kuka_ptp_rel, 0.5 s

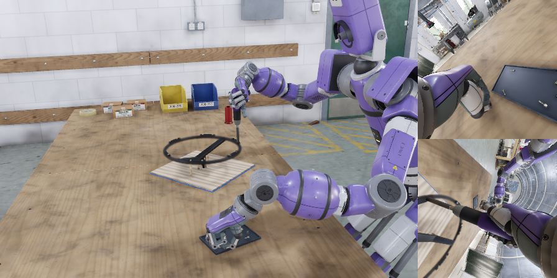R joints 36 62 17 109 117 -68 -122, 502 -296 253, 86 30 -42, -35 93 -6, 0, tips 66 95 79, 21 39 86, 5 31 73, -11 25 55. L joints 67 38 -23 80 48 -65 -4, 628 300 22, 1 1 -100, -96 27 -1, 0, tips 17 -40 106, 19 -50 107, 7 -45 63, -10 -43 56. Torso joints 362. Base. Camera 775 1213 646, -13 -94 -32, -99 15 -4

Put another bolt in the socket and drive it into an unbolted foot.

R: PTP_REL {A1 0.23, A2 -0.05, A3 -0.32, A4 -0.22, A5 -0.05, A6 0.01, A7 -0.16}
R: SET_index({index_x 0.0, index_y -1.0, index_z -0.6})
